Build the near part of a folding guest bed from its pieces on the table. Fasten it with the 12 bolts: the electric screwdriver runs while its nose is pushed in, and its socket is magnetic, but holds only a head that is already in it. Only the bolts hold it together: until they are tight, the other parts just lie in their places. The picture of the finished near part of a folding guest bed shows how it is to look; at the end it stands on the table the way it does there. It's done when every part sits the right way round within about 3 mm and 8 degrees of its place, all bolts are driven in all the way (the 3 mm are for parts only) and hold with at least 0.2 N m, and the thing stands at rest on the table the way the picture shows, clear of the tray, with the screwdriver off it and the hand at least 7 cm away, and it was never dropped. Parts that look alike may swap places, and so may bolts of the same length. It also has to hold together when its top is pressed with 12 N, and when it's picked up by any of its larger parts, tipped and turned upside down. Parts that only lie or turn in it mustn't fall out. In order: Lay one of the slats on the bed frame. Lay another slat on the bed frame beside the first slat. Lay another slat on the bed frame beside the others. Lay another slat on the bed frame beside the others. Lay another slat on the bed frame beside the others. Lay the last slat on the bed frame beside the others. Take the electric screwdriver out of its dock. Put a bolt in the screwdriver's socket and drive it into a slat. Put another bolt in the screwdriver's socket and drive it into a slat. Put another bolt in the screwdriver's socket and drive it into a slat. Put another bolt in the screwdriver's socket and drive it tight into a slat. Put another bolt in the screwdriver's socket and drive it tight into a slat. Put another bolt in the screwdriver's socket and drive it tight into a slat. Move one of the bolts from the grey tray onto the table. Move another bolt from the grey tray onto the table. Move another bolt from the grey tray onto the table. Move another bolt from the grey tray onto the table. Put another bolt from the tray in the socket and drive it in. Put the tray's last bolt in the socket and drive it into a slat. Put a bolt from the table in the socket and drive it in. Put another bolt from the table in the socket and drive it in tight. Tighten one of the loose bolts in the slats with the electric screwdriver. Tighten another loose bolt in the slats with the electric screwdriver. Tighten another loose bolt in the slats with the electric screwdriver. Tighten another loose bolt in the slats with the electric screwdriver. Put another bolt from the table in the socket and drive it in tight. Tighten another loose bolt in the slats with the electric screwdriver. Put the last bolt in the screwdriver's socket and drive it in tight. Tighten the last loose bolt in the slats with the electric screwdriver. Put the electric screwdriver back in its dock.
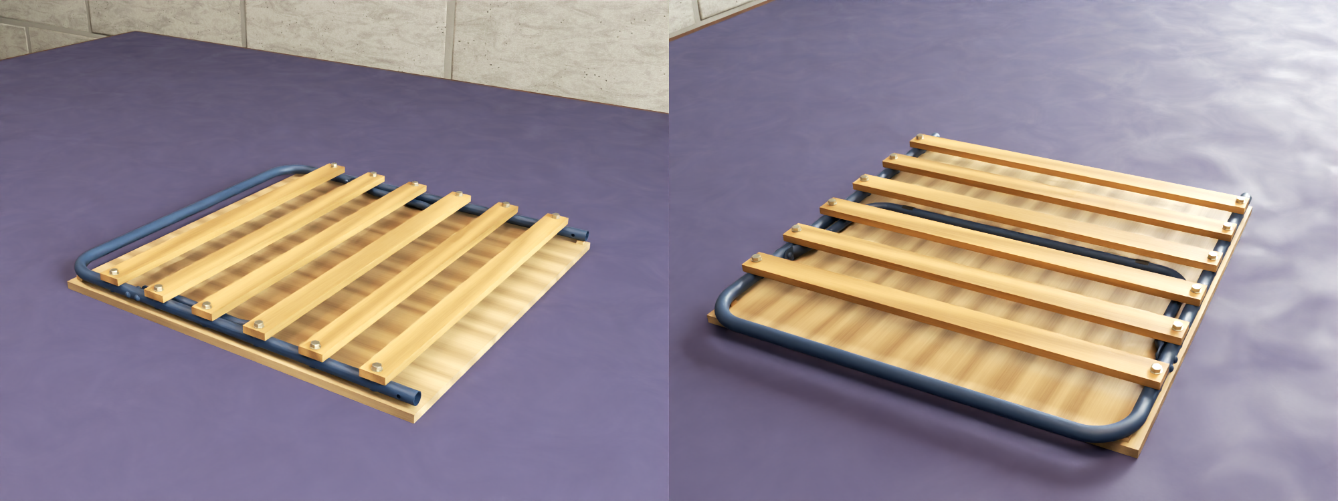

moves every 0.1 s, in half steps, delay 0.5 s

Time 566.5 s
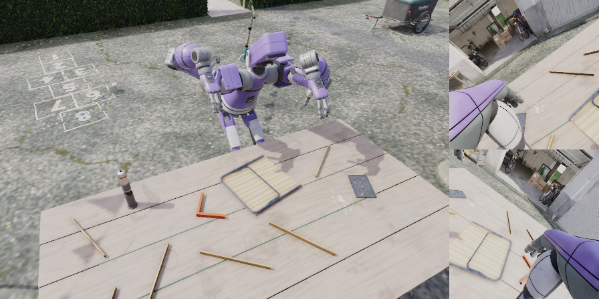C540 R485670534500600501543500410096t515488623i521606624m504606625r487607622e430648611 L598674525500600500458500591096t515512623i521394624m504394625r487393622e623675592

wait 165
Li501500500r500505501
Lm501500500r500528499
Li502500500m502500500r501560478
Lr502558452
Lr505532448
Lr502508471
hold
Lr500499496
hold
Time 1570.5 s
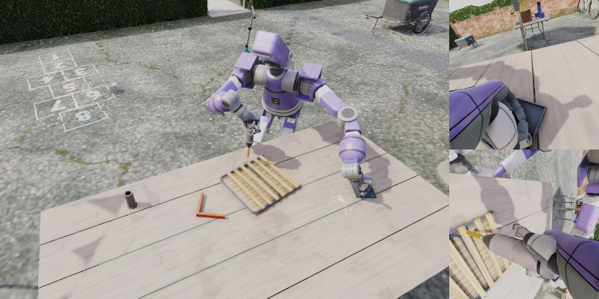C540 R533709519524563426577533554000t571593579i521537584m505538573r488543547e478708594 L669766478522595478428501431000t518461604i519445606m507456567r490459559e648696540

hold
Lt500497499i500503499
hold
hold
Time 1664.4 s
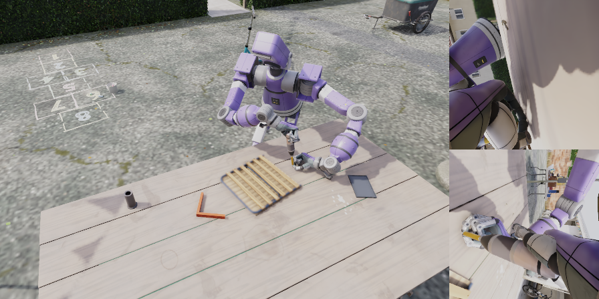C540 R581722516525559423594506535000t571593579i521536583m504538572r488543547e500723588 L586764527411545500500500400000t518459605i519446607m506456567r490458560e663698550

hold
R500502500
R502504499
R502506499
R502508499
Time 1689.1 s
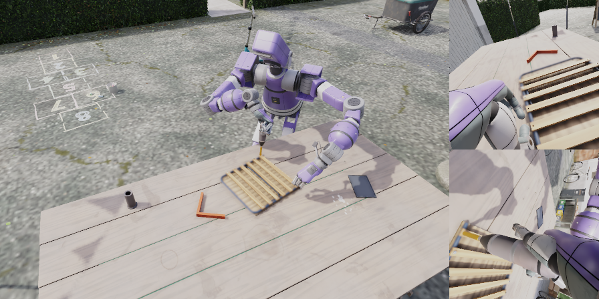C540 R543718530479564426596526495000t571593579i521535582m504538572r488543547e475712600 L582746480480595524576500565004t518467606i518439608m506456574r490460566e652684542

R493500499
R497500495
R503500496
R505500497
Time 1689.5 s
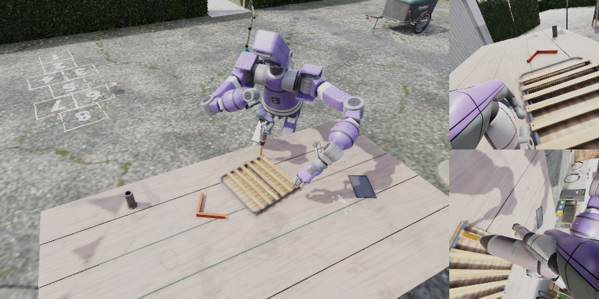C540 R544718531479564426596527495000t571593579i521535582m504538572r488543547e475712600 L582746480479595524576500565004t518467606i518439608m506456574r490460566e652683542

R505496502m501501493
R502496504
R499498503
hold
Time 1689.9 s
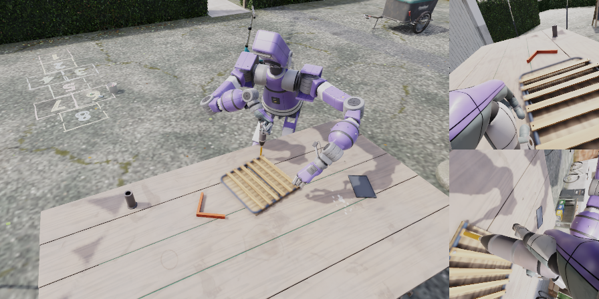C540 R543718530479564426596526495000t571593579i521535582m504538572r488543547e475712600 L582747480480595524576500565004t518467606i518439608m506456574r490460566e652684542

hold
hold
hold
Re504508500
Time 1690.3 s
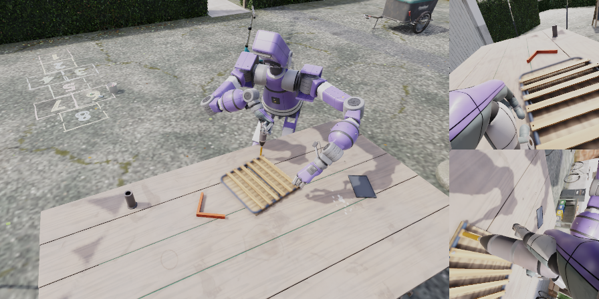C540 R543718531479564426596527495000t571593579i521535582m504538572r488543547e475712600 L582746480479595524576500565004t518467606i518439608m506456574r490460566e652684542

hold
hold
hold
hold
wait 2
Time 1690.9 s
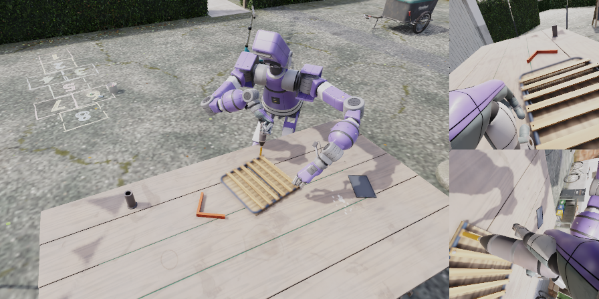C540 R543718531479564426596526495000t571593579i521535582m504538572r488543547e476713600 L582746480479595524576500565004t518467606i518439608m506456574r490460566e652683542

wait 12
R501498502
hold
R502498504
hold
R498500501
R497502499
R501502497
R505502496
R506500499
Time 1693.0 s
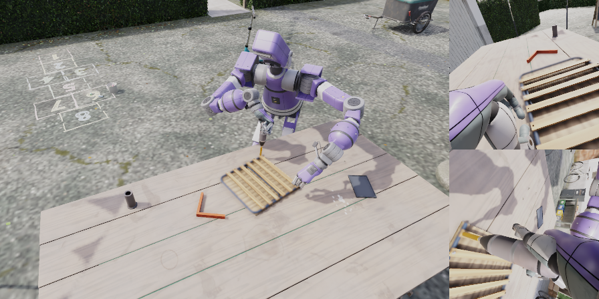C540 R543718531479564426596527495000t571593579i521535582m504538572r488543547e476713600 L582746480480595524576500565004t518467606i518439608m506456574r490460566e652683542

R504500503
R498498505
R494498505
R494498501
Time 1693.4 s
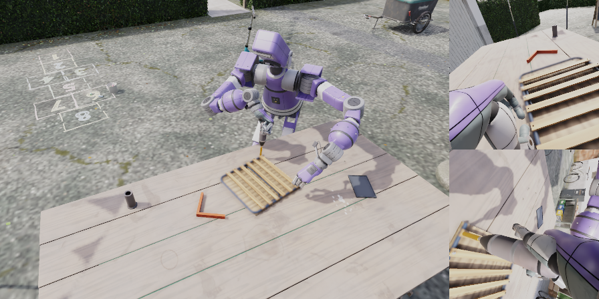C540 R544718531479564426596526495000t571593579i521535582m504538572r488543547e476713599 L582746480480595524576500565004t518467606i518439608m506456574r490460566e652683542

R496502495
R501500493
R506500495
R509498500
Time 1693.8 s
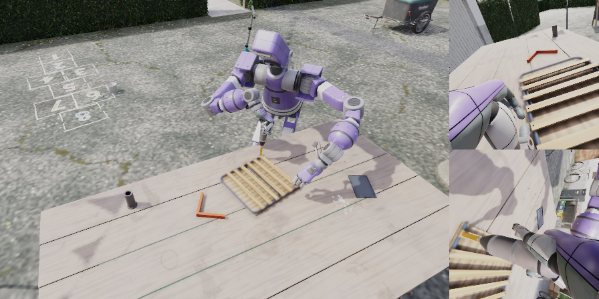C540 R544718531479564426596527495000t571593579i521535582m504537572r488543547e476713600 L582746480479595524576500565004t518467606i518439608m506456574r490460566e652683542

R505498506
R499498507
R492498506
R491500500
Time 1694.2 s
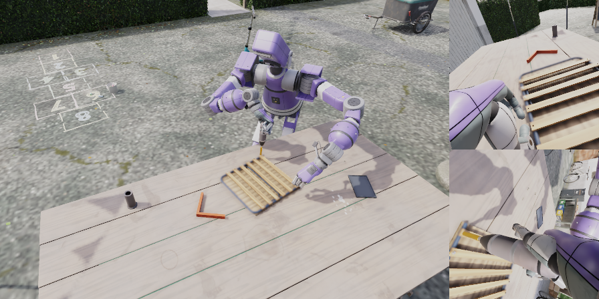C540 R544718530479564426596526495000t571593579i521535582m504537572r488543547e476713599 L582746480480595524576500565004t518467606i518439608m506456574r490460566e652683542

R496500495
R501498493
R506498495
R507500501
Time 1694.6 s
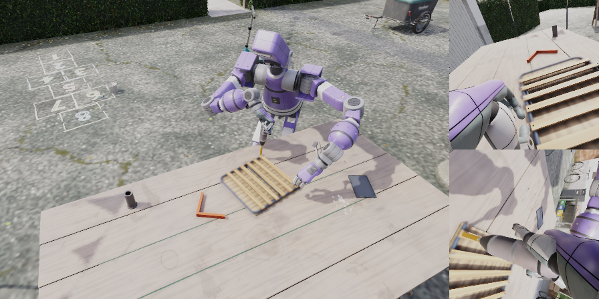C540 R544718531478564426596527495000t571593579i521535582m504537572r488543547e476713600 L582746480479595524576500565004t518467606i518439608m506456574r490460566e652683542

R505498506
R501498506
R495502503
hold
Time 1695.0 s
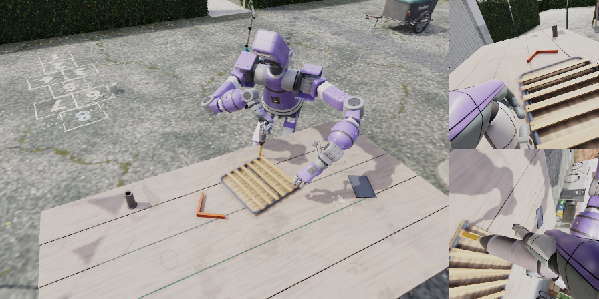C540 R543718530479564426596526495000t571593579i521535582m504537572r488543547e476713599 L582747480480595524576500565004t518467606i518439608m506456574r490460566e652683542

R499500498
hold
hold
hold
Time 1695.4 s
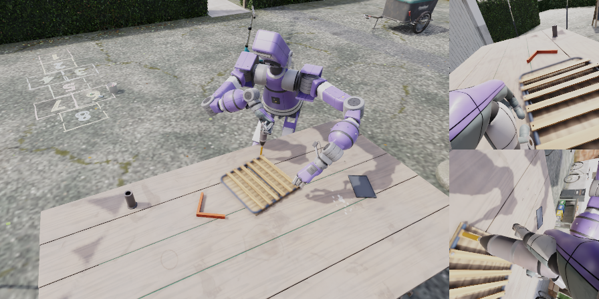C540 R544718531479564426596527495000t571593579i521535582m504537572r488543547e476713600 L582746480479595524576500565004t518467606i518439608m506456574r490460566e652683542

hold
hold
hold
hold
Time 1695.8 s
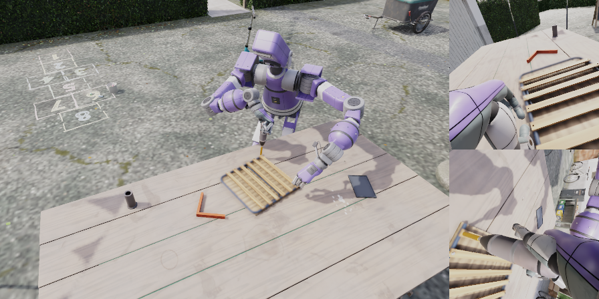C540 R544718531479564426596526495000t571593579i521535582m504537572r488543547e476713599 L582746480479595524576500565004t518467606i518439608m506456574r490460566e652683542

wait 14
R500498500
R501496502
hold
R501494502
hold
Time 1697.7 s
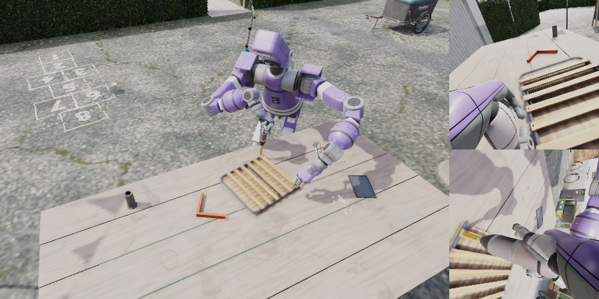C540 R544718531479564426596526495000t571593579i521535582m504537572r488543547e476713599 L582746480479595524576500565004t518467606i518439608m506456574r490460566e652683542

R498496501
R496498500
hold
R497500499
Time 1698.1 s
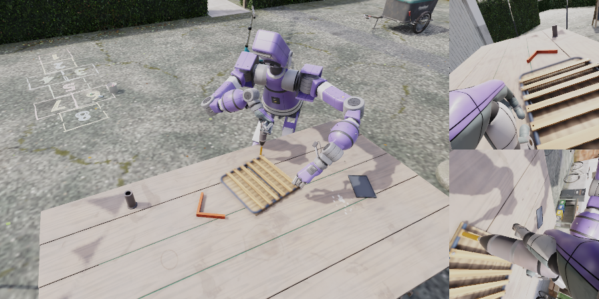C540 R544718531479564426596527495000t571593579i521535582m504537572r488543547e476713599 L582747480480595524576500565004t518467606i518439608m506456574r490460566e652683542

hold
R500500500
R501500502
R501502502
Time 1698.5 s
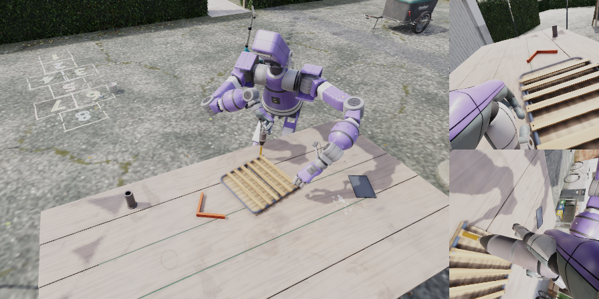C540 R543717531479564426596527495000t571593579i521535582m504537572r488543547e476713600 L582746480479595524576500565004t518467606i518439608m506456574r490460566e652683542

hold
R500500500
R500502500
hold
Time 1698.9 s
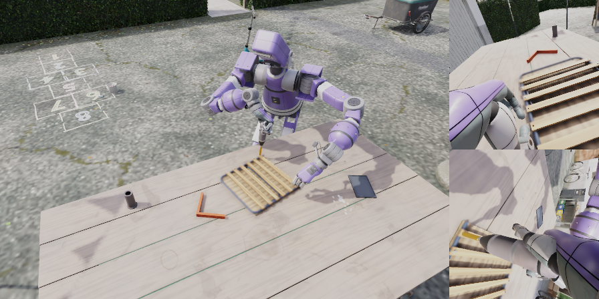C540 R543718531479564426596527495000t571593579i521535582m504537572r488543547e476713600 L582746480480595524576500565004t518467606i518439608m506456574r490460566e652683542

R500498500
R500498500
hold
hold
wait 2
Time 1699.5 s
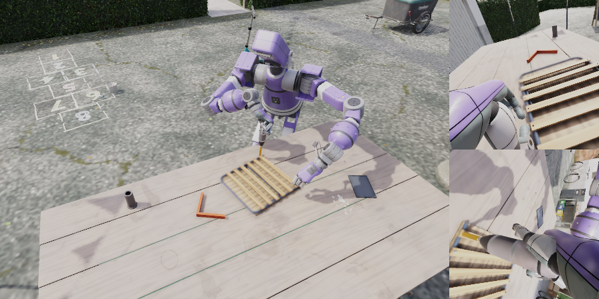C540 R543718531479564426596527495000t571593579i521535582m504537572r488543547e476713600 L582746480479595524576500565004t518467606i518439608m506456574r490460566e652683542

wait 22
R502500499
R504500498
R504500500
R501500502
R496500502
R496500500
R496500497
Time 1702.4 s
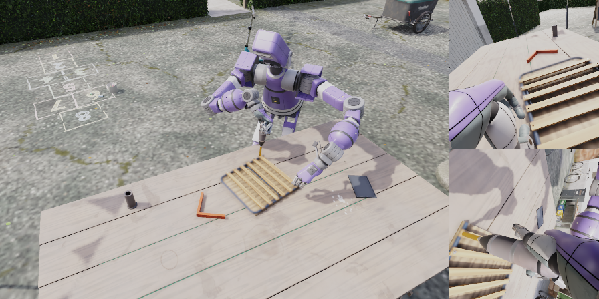C540 R543718531479564426596527495000t571593579i521535582m504537572r488543547e476713600 L582746480480595524576500565004t518467606i518439608m506456574r490460566e652683542

R500500496
R505500497
hold
R504498505
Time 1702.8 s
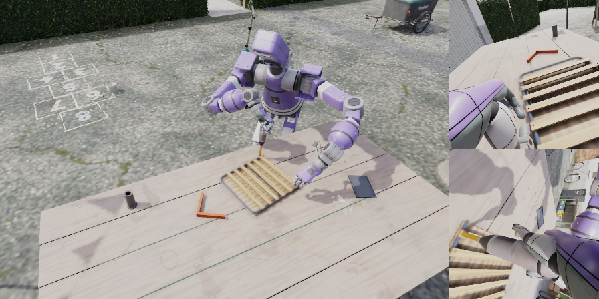C540 R543718531479564426596527495000t571593579i521535582m504537572r488543547e476713600 L582746480479595524576500565004t518467606i518439608m506456574r490460566e652683542

R501498506
R495498504
R491498500
R494500496
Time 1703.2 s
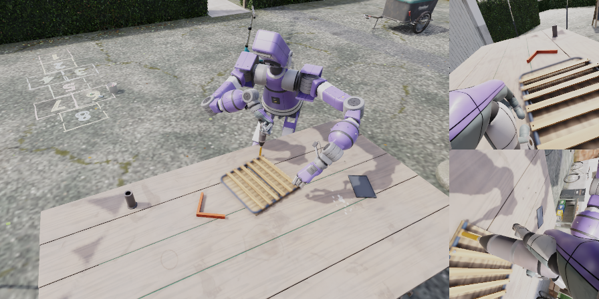C540 R543718530479564426596527495000t571593579i521535582m504537572r488543547e476713599 L582746480480595524576500565004t518467606i518439608m506456574r490460566e652683542

R501500493
R508500494
R509500500
R505500506
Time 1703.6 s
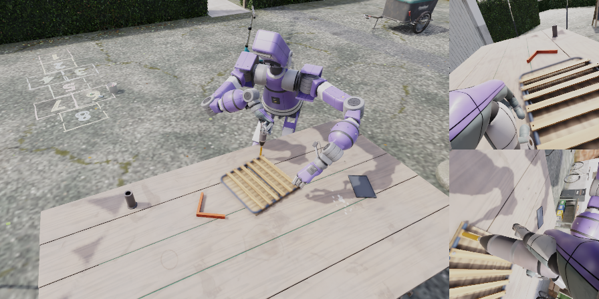C540 R543718531479564426596527495000t571593579i521535582m504537572r488543547e476713600 L582746480479595524576500565004t518467606i518439608m506456574r490460566e652683542

R499498507
R494498505
R492498502
R496498497
